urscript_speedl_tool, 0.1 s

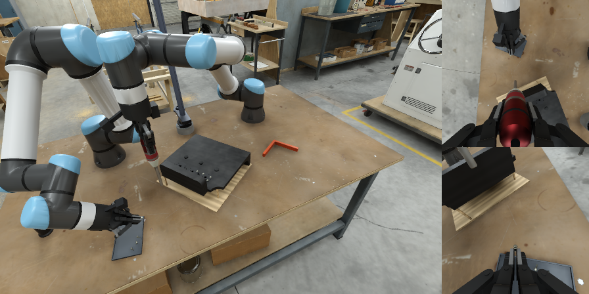R -331 650 432, 53 75 40, 36 22 -90, 2. L -237 390 515, -1 100 0, -55 0 84, 37. Camera 724, -3 63 78, 100 5 0

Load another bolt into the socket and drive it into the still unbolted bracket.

speedl(in_tool([0.036, 0.022, 0.012, 0.32, 0.48, -0.42]), a=5) # right
rq_move(249) # right
speedl(in_tool([0.053, -0.063, 0.116, -0.01, -0.02, 0.23]), a=5) # left
rq_move(174) # left
